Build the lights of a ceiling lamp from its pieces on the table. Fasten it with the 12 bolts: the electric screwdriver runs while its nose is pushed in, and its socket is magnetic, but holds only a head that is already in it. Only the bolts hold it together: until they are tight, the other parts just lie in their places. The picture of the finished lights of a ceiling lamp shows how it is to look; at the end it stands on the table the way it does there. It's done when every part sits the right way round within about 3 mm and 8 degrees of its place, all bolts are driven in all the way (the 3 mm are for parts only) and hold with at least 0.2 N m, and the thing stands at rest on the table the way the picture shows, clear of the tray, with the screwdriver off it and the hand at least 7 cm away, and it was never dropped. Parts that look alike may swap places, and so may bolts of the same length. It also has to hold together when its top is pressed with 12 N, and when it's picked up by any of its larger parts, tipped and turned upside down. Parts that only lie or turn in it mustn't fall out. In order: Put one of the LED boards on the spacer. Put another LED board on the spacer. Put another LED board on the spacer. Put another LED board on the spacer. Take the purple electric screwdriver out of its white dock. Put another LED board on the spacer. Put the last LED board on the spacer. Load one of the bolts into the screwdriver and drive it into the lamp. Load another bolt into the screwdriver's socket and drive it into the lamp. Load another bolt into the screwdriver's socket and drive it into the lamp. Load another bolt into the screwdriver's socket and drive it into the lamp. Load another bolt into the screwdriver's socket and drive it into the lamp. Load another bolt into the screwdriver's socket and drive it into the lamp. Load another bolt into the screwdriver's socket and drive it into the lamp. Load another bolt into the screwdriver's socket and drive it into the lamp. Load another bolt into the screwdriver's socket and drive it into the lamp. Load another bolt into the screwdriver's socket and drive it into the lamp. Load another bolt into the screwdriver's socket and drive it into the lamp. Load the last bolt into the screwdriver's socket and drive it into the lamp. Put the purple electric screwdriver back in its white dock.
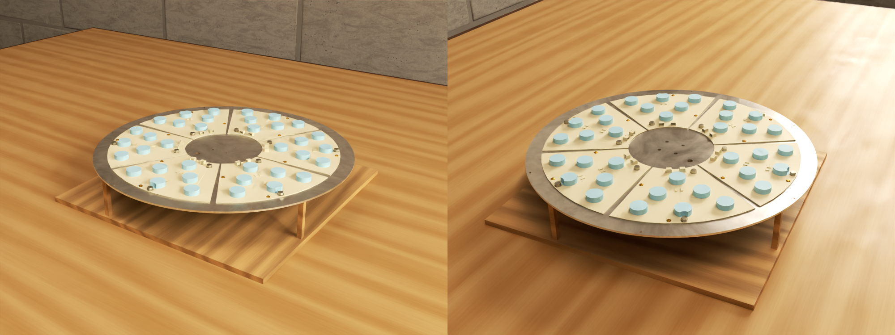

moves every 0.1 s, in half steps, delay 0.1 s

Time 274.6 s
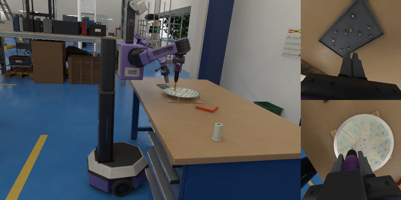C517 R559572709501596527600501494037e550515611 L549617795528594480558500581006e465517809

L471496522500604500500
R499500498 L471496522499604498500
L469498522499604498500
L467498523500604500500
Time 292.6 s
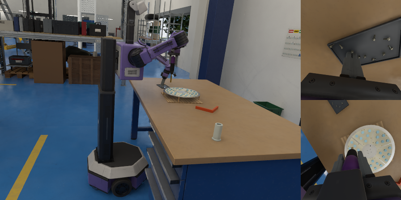C517 R549559722501596526600501494036e547505623 L538626804475597506478500402002e478533809

hold
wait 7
L500498500
L500486500
L501466497499496498500
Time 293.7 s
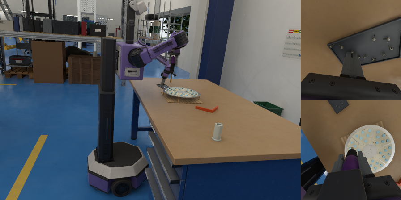C517 R549559722501596526600501494036e547505623 L538626804475597506478500402002e478533809

L500436491500490496500e473480509
L500424482500472491500
L499434467498446483500
L501456457500422478500
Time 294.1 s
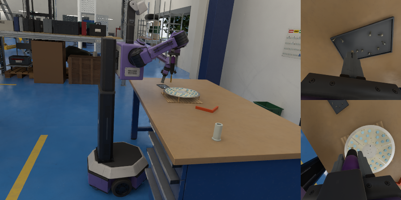C517 R549559722501596526600501494036e547505623 L538617802478598503489501401002e473529810

L501476448502408472500
L500488446505400470500
L498494447510398470500e452494511
L499496449512398471500
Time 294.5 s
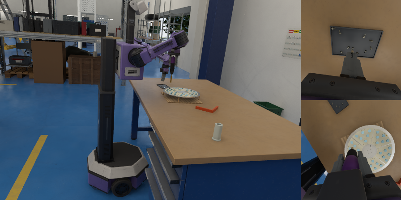C517 R550559722501596526600501494036e547505623 L538614796491600498531501405002e467527812

L500496451516398474500
L501496453520398477500
L498498452523398479500e521466487
L496498453525398483500
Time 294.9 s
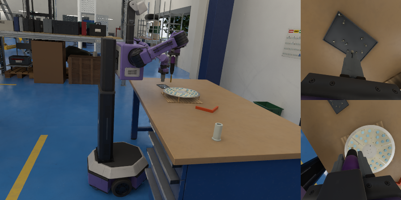C517 R549559722501596526600501494036e547505623 L538613789503600505575501434002e463525812

L492498453528398484500
L487498453530398489500
L486498454530398494500e596436434
L483496453532398497500
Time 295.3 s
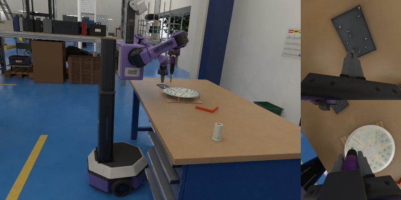C517 R549559722501597526600501494036e547505623 L537613782503598522598501481002e471518808

L483496453532398502500e606446409
L480494452532398506500
L479492450530398510500
L478492448528398515500e588480400
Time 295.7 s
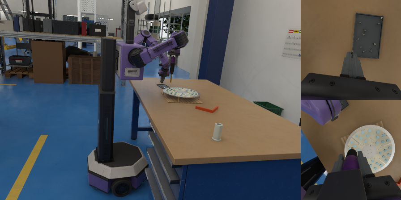C517 R549559722501596526600501494036e547505623 L534613775487593535594501533002e487509795

L478494444527396518500
L478494439524396521500
L478496437521398523500e560516427
L478496435515398526500
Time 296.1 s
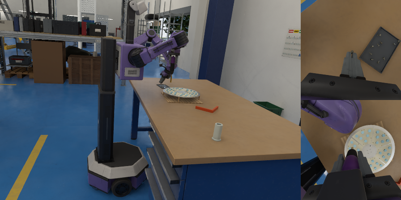C517 R549559722501596526600501494036e547505623 L530612765456584532559501581002e502507777

L480496434512398528500
L482496433508398530500e532536475
L486494428505398531500
L487494426500398531500
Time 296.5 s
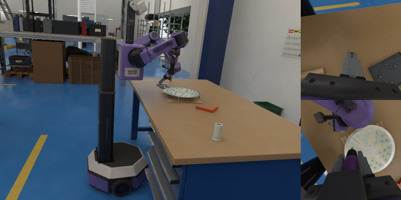C517 R549559722501596526600501494036e547505623 L527611756436576510517501599002e506510772

L489494425496398531500
L492492426491398531500e492532542
L495492428486398530500
L500492433485402528500
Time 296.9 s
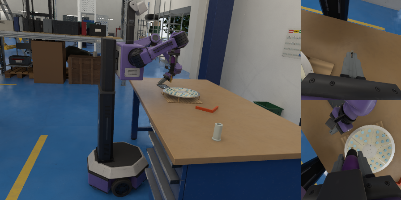C517 R550559722501596526600501494036e547506623 L525610745429564473465500594002e508515774

L501494439483410524500
L503494447485422519500
L503494456485434514500
L502494468488452508500
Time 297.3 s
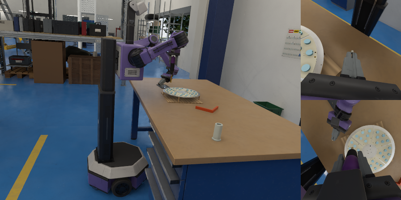C517 R549559722501596526600501494036e547506623 L526609735442553438427500568002e504518782

L502496481493470504500
L502498490496484502500
L500498496
hold
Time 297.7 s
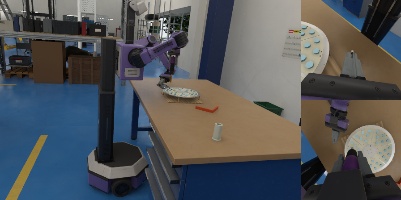C517 R549559722501596526600501494036e547506623 L527608732452548427416500555002e501518787

hold
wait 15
R491498504
R480498510
R456500524
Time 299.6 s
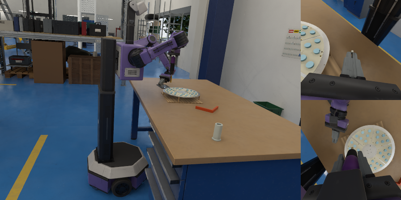C517 R549559722501596526600501494036e547506623 L527608732452548426416500554002e500518788

R430500539e489482541
R406498554
R392494561
R399502557e478476567
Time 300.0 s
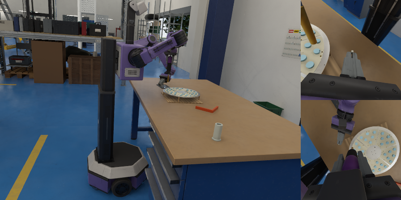C517 R541559726501597526600501493036e545503628 L527608732452548426416500554002e500518788

R417514544
R447520529500500500500
R471520514
R487514506
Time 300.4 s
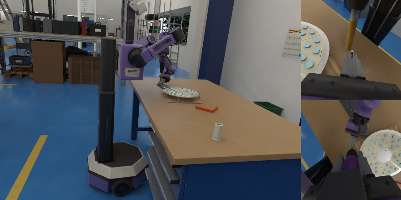C517 R527561735502597526600500493036e542500638 L527608732453548426416500554002e500518788

R496510500
R497504499
hold
hold
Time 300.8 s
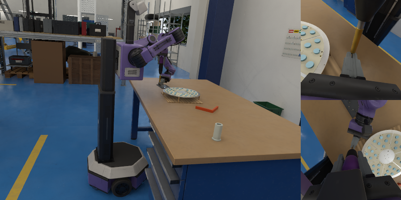C517 R526563735501597526600500493036e542501639 L527608732452548426416500554002e500518788

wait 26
R499500498
R496502496
R495504494
R495504494
R497504495 L500498500
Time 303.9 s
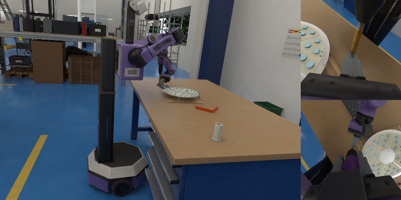C517 R526563735501597526600500493036e542501638 L527608732452548426416500554002e500518788

R498504496
R499504498500508500500
R501504502498524501500
R501502502498540501500e480478510
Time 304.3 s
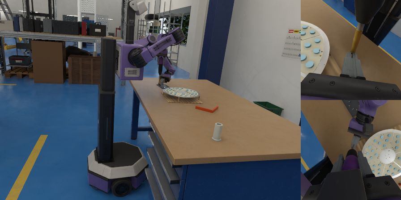C517 R526564734502596526600500493036e542500638 L527608732453548427416500554002e500518788

R499502498498550501500
R500502496501554502500
R503502492501556502500
R507502492501556502500
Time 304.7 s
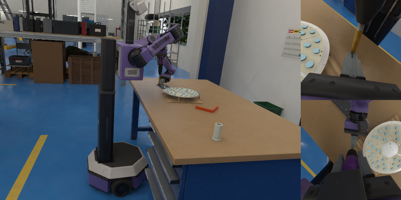C517 R526564734507597525596500471036e539496639 L527608732453549427416500554002e500518788

R511502495501556502500e468468512
R510502497500556500500
R507500501500556500500
R504500503500556500500
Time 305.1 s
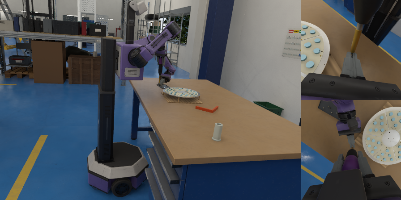C517 R528564734513597522581502442036e532490641 L527608732453549427416500554002e500518788

R498500501500556500500e457472526
R499500498500556500500
R500500496502556499500
R504502494503556501500
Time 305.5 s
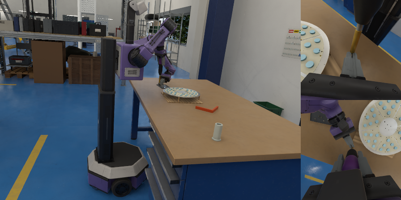C517 R528564734518597518564502423035e527487644 L527608732452549427416500554002e500518788

R504502494503558501500e461480520
R504502494500558500500
R502500495500556500500
R501502497500544500500
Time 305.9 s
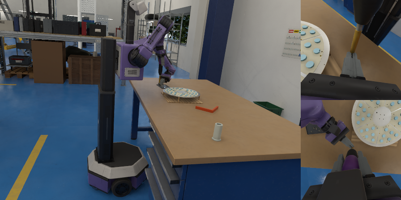C517 R529564733522597512538503408035e521483647 L527608732453549427416500554001e500518788

R501502497500520500500
R500502500499502498500
hold
R500500500499494498500
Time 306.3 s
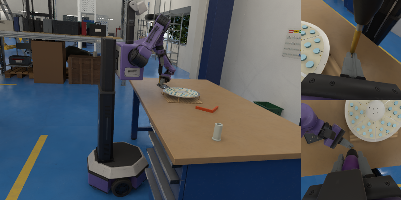C517 R529564732523597508522503403035e518482649 L527608732453549427416500554002e500518788

hold
hold
hold
hold
hold
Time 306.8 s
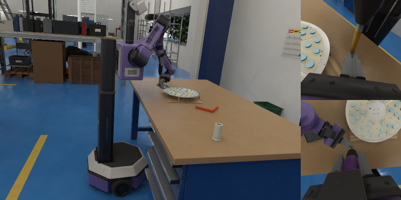C517 R529564733523597509525503403035e518482649 L527608732453549426416500554002e500518788

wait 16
R500502500500498500500
R499500498500484500500
R497500499499468498500e528510484
R500500500501454497500
R503500501499448498500
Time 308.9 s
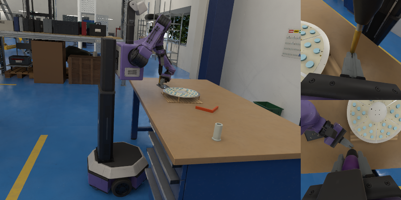C517 R529564733523597510530503405035e519482648 L527608732453549426416500554002e500518788

R504500503500446500500
R503500505499444498500
R497500508499444498500
R495500507498444496500e540528487
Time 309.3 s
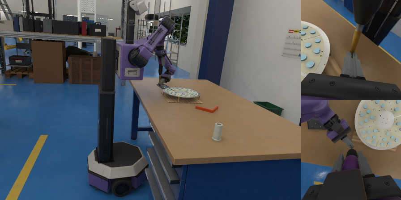C517 R529564733519597516555503417035e526485644 L527608732453549426416500554001e500518788

R491500504501444497500
R492500502501444497500
R495500498502444499500
R498500496500444500500
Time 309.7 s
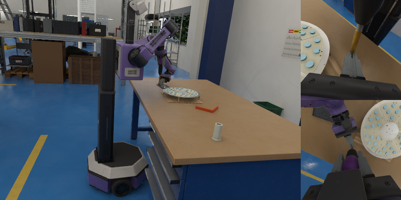C517 R527564734515597520577502436035e531489642 L527608732453549427416500554001e500518788

R497500499500444500500e543540483
R498500501500444500500
R497500504499444498500
R497498504500444500500
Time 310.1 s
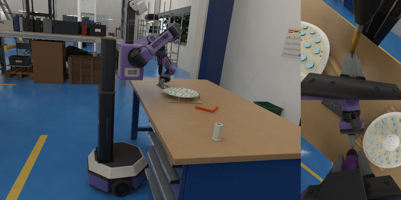C517 R527565734508597524594501465035e539496639 L527608732453548426416500554001e500518788

R496498502499444498500
R496498500500446500500e530540494
R497500499500464500500
R500500500500488500500
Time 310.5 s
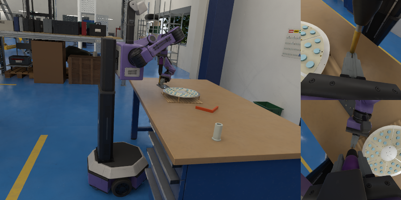C517 R526564734502597525599501489035e542500638 L527608732453548426416500554002e500518788

R500500500500502500500
R498500501500508500500
hold
hold
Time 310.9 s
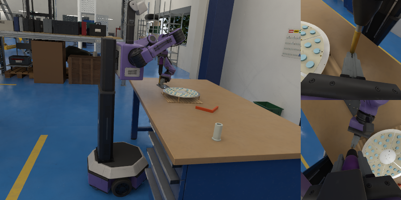C517 R526565734500597525600501495035e543502638 L527608732452548426416500554001e500518788

hold
hold
hold
hold
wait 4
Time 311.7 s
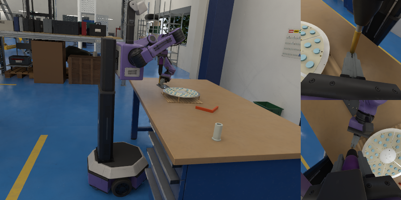C517 R526565734501597525600501493035e543501639 L527608732453548426416500554001e500518788

hold
hold
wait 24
L499500498500500500514
L499500498500500500509
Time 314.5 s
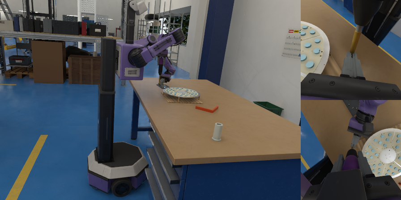C517 R526565734501597525600501493035e543501639 L527608732453548426416500554002e500518788

R500498500502500499500
hold
L501500502
L505500511
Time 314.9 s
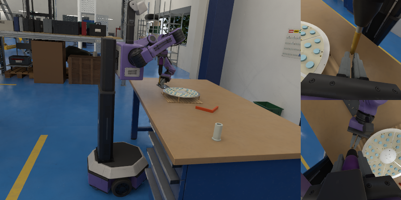C517 R526565734501597525600501493035e543501638 L527608732453548426416500554010e500518788

R502496499 L512502523502504499500
R504488498 L518506540504518496503
R511482495 L518510554509538491503
R536484487 L512510559515560486495
